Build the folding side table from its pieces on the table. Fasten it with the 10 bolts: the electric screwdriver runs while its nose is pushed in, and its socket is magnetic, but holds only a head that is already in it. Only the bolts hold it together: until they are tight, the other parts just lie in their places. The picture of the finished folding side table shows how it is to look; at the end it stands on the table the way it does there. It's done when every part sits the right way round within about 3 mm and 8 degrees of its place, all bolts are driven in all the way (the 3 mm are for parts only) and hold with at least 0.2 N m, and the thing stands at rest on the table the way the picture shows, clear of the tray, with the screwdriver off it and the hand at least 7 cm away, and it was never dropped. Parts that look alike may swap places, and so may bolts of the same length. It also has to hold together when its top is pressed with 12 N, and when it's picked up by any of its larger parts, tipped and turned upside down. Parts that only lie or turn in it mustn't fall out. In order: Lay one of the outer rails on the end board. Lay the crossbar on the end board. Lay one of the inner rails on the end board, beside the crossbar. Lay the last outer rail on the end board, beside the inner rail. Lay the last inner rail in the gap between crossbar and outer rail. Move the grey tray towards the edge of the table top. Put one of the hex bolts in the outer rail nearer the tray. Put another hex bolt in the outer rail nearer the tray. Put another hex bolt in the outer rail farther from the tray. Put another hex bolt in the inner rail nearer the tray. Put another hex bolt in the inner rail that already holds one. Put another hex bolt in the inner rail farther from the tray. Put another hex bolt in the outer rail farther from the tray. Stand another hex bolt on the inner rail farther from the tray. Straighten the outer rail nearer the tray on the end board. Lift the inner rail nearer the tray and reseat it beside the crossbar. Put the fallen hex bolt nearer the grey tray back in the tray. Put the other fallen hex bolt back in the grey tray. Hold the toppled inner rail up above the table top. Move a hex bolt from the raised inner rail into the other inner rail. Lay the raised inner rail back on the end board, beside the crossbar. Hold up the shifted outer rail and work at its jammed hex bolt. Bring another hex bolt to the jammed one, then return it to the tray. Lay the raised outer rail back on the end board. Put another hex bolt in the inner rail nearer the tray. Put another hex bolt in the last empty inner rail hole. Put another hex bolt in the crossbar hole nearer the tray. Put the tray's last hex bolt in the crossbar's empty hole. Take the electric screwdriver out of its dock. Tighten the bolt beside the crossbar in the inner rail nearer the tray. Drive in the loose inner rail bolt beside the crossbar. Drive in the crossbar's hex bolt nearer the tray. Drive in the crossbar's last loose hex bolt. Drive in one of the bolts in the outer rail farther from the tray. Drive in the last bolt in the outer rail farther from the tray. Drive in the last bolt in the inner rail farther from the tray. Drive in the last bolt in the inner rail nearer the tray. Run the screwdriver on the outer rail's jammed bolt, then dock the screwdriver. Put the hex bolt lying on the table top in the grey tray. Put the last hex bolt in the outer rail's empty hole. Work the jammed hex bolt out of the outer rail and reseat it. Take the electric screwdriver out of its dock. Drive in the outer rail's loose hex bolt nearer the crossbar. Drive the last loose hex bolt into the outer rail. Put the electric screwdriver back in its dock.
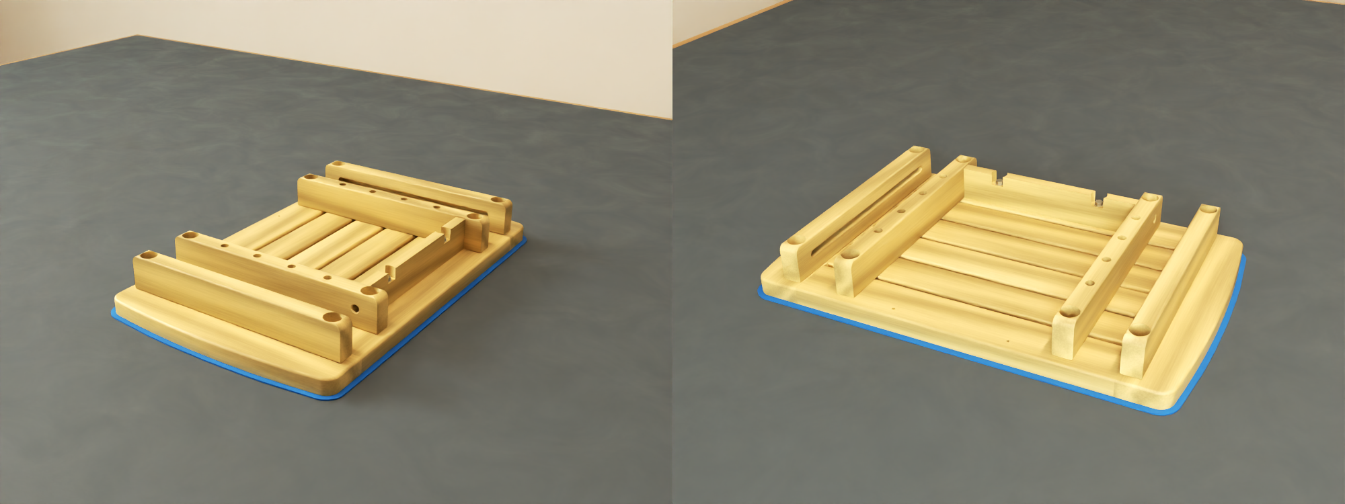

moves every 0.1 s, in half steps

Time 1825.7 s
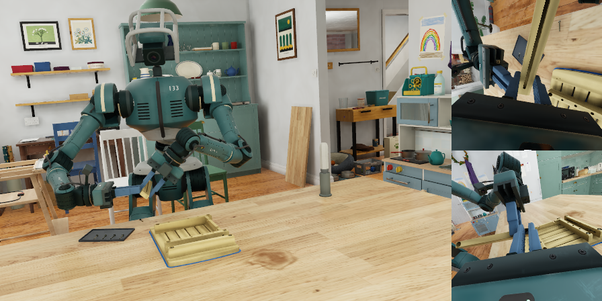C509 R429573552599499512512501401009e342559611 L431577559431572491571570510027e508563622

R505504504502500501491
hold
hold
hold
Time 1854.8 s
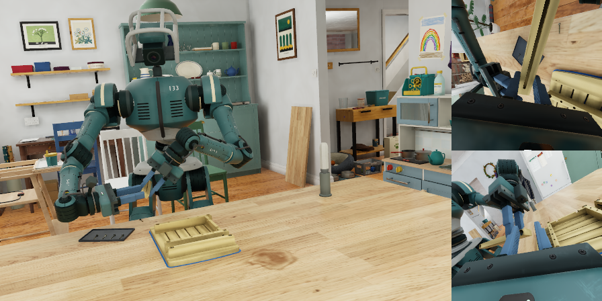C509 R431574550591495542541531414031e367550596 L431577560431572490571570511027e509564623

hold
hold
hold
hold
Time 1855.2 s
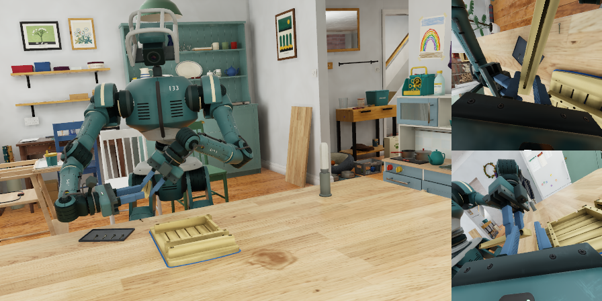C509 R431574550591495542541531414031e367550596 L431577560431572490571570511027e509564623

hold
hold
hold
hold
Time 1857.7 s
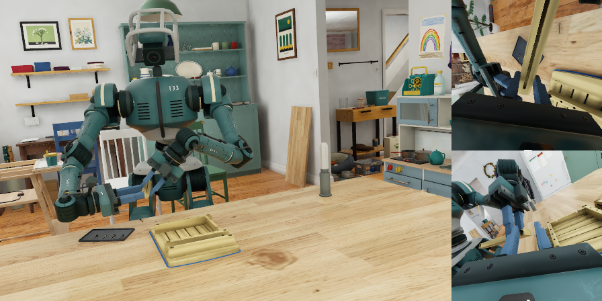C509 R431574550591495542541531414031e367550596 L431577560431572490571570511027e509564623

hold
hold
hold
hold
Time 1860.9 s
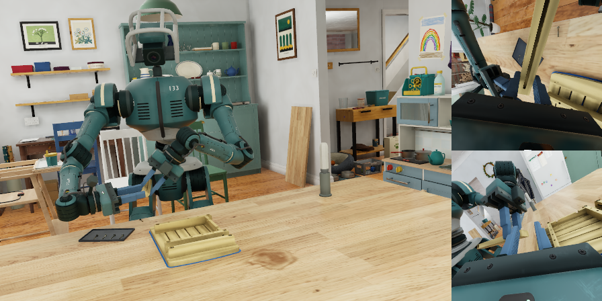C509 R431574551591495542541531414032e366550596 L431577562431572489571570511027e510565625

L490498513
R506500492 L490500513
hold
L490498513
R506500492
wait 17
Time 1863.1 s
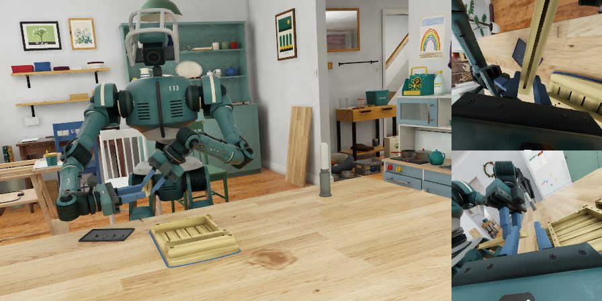C509 R432574551591495542541531414032e366551596 L431577563431572489571570511027e510565625

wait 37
L490498510
R504498491 L490498507
R502498491 L490498503
R499496492 L492498501
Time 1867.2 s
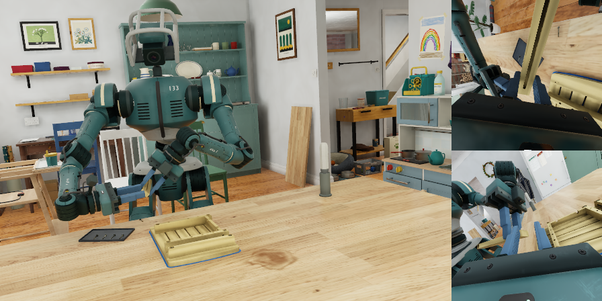C509 R431574550591496541541531414031e366550596 L431577562431571490571570510027e510565625

R498496493 L493500500
R498496493 L494502498
R496494495 L497502498
R495492496 L500502497
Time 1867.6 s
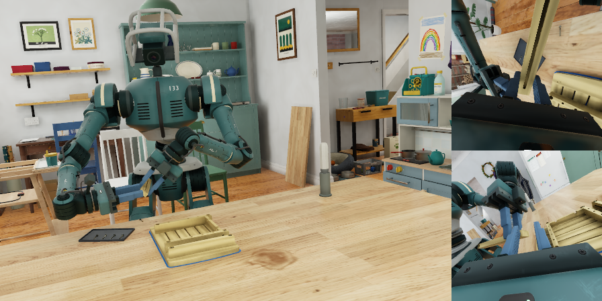C509 R430573550591496540540530413030e365550596 L430577561430571491570571509027e509564624

R494492498 L500504497
R491494498 L500502497
R493494500 L501500496
R496496499 L502500494
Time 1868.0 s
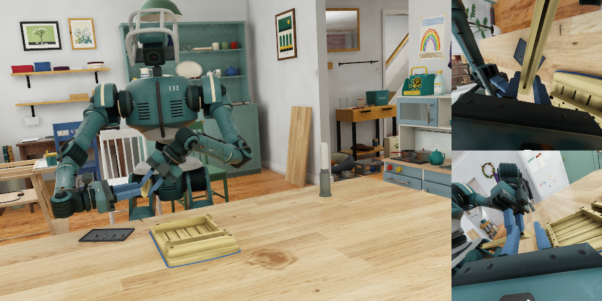C509 R429571550592496540539530413030e362550597 L430577561430571491570570509027e508564623

R497498498 L502500494
L502500494
L502500494
R499500502 L501500496
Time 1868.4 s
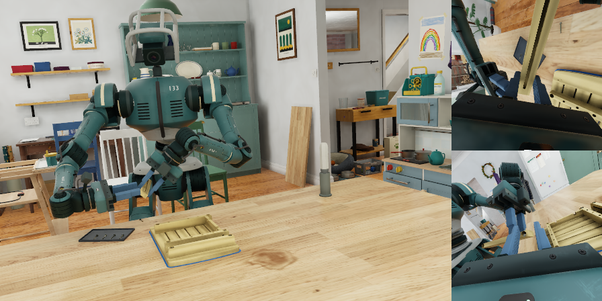C509 R428571549592496540539530413030e362550596 L430577559430571491570570509027e508564623

L500500497
R498502499
hold
hold
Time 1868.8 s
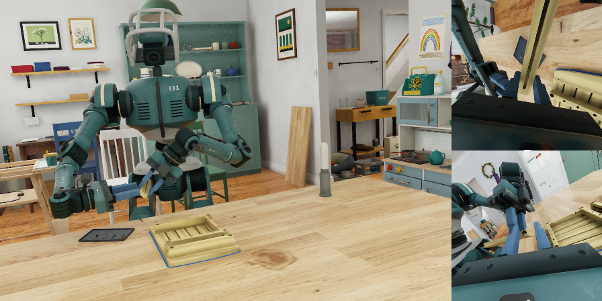C509 R428572549592496540539530413030e363550596 L430577559430571491570570509027e508563622

L500498500
hold
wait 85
R500500500502500501500
R498500499506504502500
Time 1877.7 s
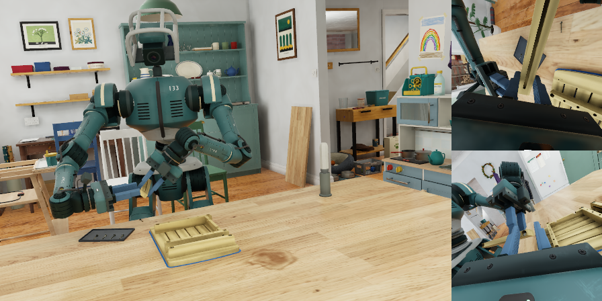C509 R428571549592496540539531413030e363550596 L430577559430571491570570509027e508563622

R497498498509510504500
R495498496516516505500
R494498495522520507500 L500500500
R491498496525524507500
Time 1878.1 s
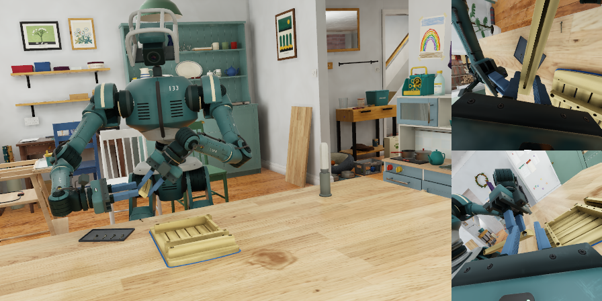C509 R428571548595496529528542414030e354553601 L430577559430571491570570509027e508563622

R490498497526526505500e438510536
R491500498526524505500
R492502497528524503500
R492504497528524503500
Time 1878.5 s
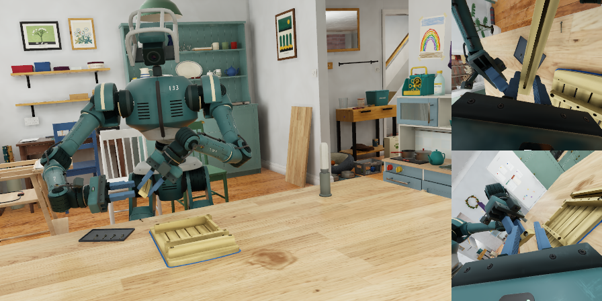C509 R426571548599496510511559420030e342555608 L430577559430571491570570509027e508563622

R491504498529524502500
R493504500527524501500
R494506501527524498500
R496506502527524498500
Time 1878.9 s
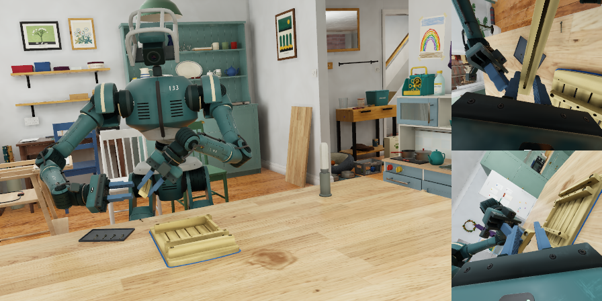C509 R424572548600496491497575434030e334557616 L430577559430571491570570509027e508563622

R497506500525524497500
R500506500524524495500
R502508501522520494500
R502508501515514496500
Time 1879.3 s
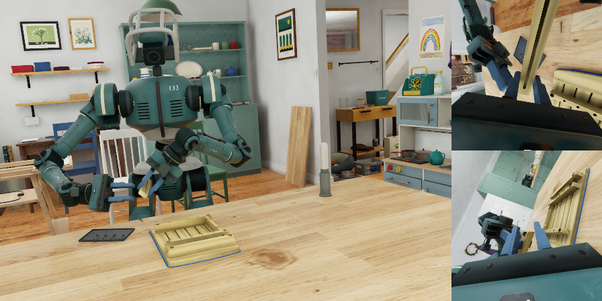C509 R424573548596496474490586450030e330558622 L430577559430571491570570509027e508563622

R503506502510508497500
R506504502
R508506503
hold
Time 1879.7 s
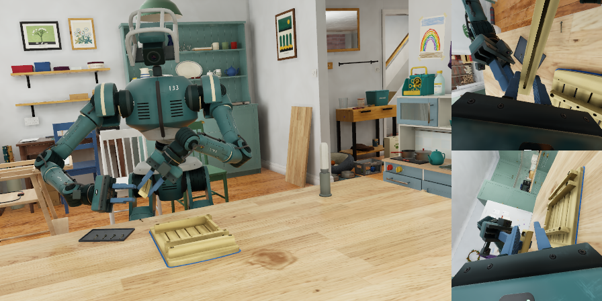C509 R425575548595496470489588454030e330559623 L430577559430571491570570509027e508563622

hold
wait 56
R502502501
R502504501
R502504501
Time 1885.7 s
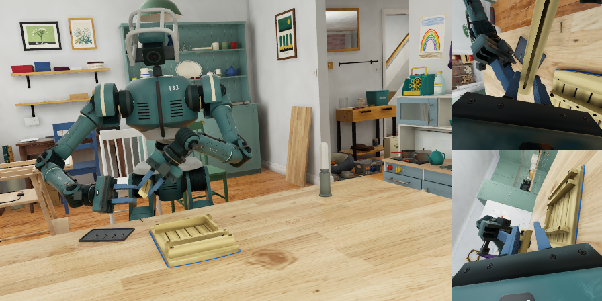C509 R426575549595496470489588454030e330560623 L430577559430571491570570509027e508563622

R503504500
R503504500
R504504501
hold
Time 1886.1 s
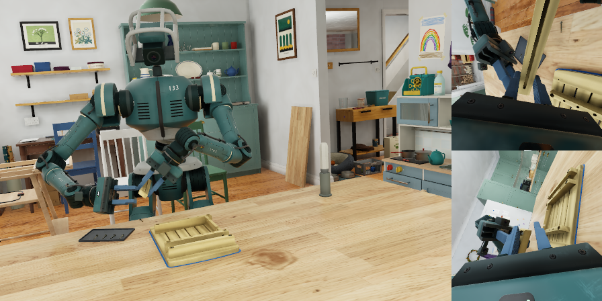C509 R426576549595496470489588454030e331560623 L430577559430571491570570509027e508563622

R503502500
R503502500
R503502500
R503502500
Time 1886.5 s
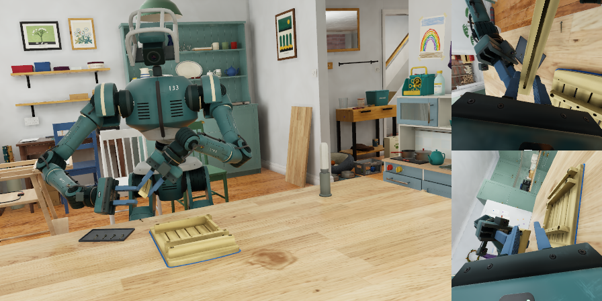C509 R427576549595496470489588454030e331561623 L430577559430571491570570509027e508563622

R503502500
R503502502
R503504502 L500500500500500500500
R504504501
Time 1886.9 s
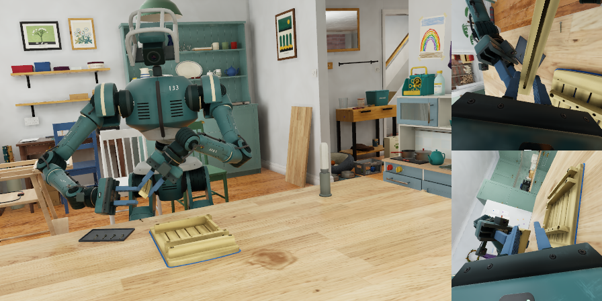C509 R427577549595496470489588454030e331561623 L430577559430571491571570510027e508563622

R503504500
R503504500
R504504501
R506504499
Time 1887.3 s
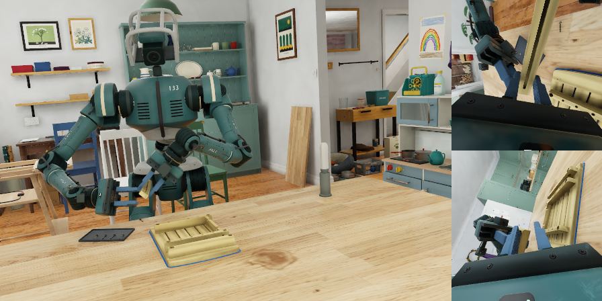C509 R427577549595496470489588454030e332561623 L431577559431572491571570510027e508563622

hold
hold
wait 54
R503504502
R503506502
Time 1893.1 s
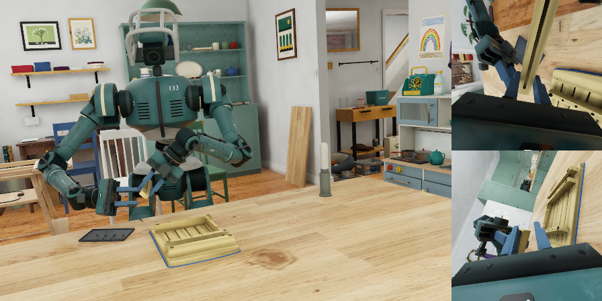C509 R428577549595496470489588454030e332561623 L431577559431572491571570510027e508563622

R505508504
R506508502
R508508503
R508510503
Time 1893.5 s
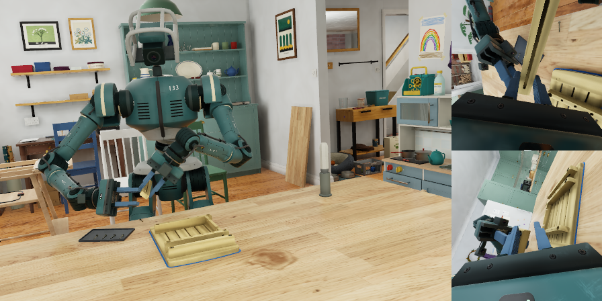C509 R428578549595496470490588454030e332562623 L431578559431572491571569510027e508563622

R509510504
R509510504
R509512504
R509512504500500503500
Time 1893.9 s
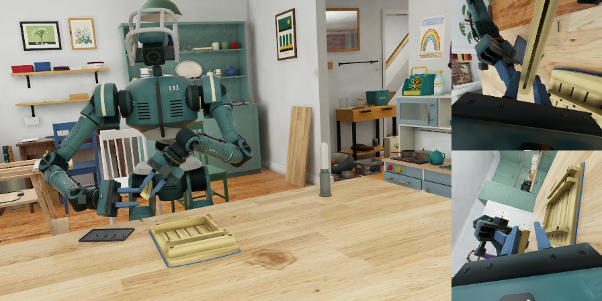C509 R428578549595495470490588454031e333562623 L431578559432572491572569511027e508563622

R509514504 L490490500
R511514506
R511514506
R511514506
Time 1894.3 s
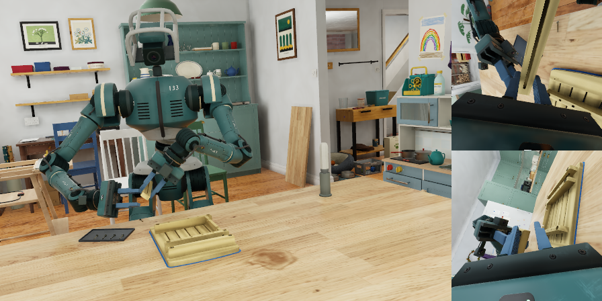C509 R429579549595495470490588454031e333563624 L432578559432573491572568512027e508563622

R514514505
hold
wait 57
R512514507
R512516507
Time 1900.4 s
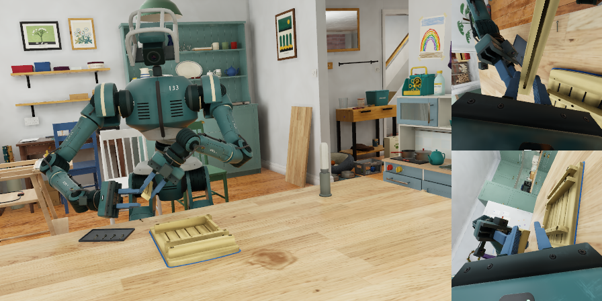C509 R429579549595495470490588454031e334563624 L432579559432573491572568512027e508563623

R514518508
R515518506
R517518508
hold
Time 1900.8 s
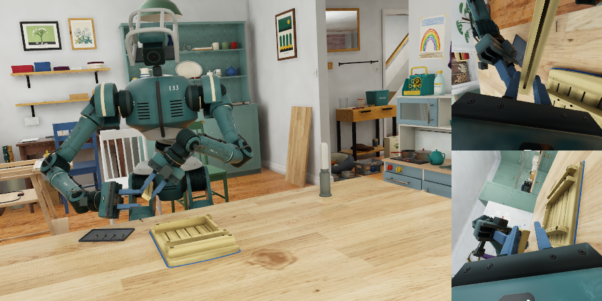C509 R429579549595494469491588454031e334564624 L432579559433574492573568512027e509563623

R516520509
R517520508
R517520508
R517520508
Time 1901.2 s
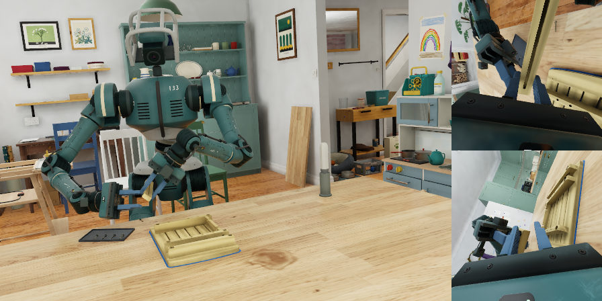C509 R430580549595494469491588454031e335564624 L433579559433574492573567513027e509563623

R518520509
R518522509
hold
hold
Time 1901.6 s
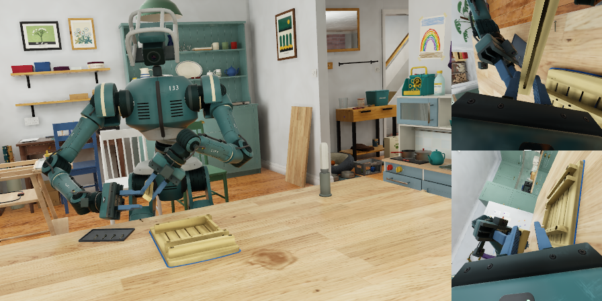C509 R430580549595493469491588454031e335564624 L433580559433574492573567513027e509563623

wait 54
R516518509
R514516508
R511514508
R510510507
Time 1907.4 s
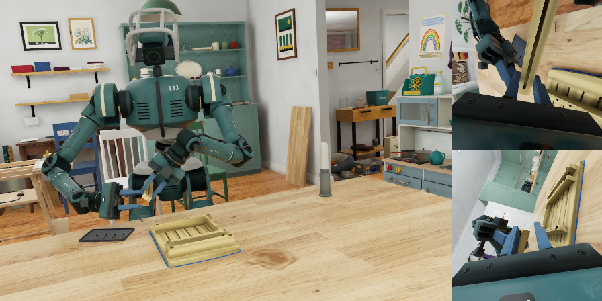C509 R430580549595494469491588454031e335564624 L432579559433574492573567513027e509563623

R508508506
R506506505
R502504504
R500502503
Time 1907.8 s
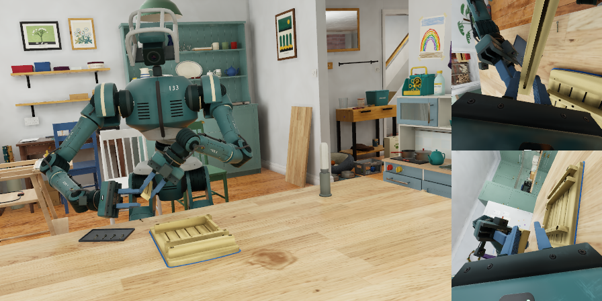C509 R429579549595495470490588454031e333563624 L432578559432573491572569511027e508563622

R499500502
R497498500
R496496499
R493494500
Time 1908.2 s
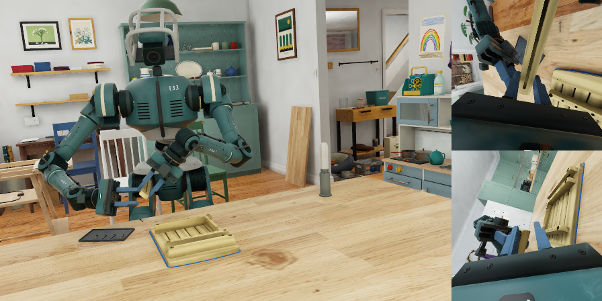C509 R428577549595496470490588454030e332562623 L431577559431572491571570510027e508563622

R490492500
R488488499
R487488498
R487488498
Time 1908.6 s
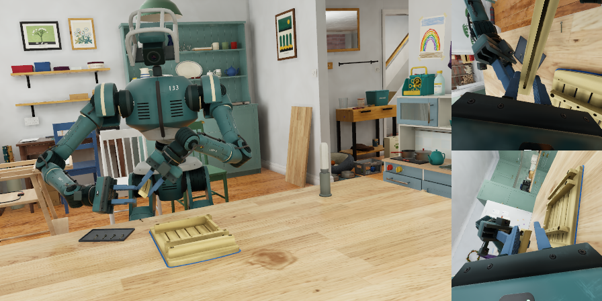C509 R425575549595497470489588454030e330560624 L430577559430571491570570509027e508563622

R488488499
R491488498
R494492498
R497496500
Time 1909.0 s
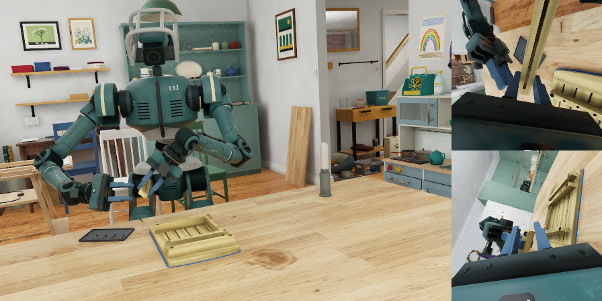C509 R423573548595497470489588454030e328558624 L430577559430571491571570509027e508563622

hold
hold
hold
hold
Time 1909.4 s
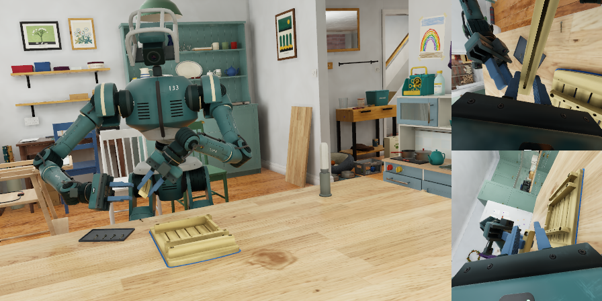C509 R423573548595496470489588454030e328558624 L430577559430571491571570509027e508563622

hold
hold
hold
hold
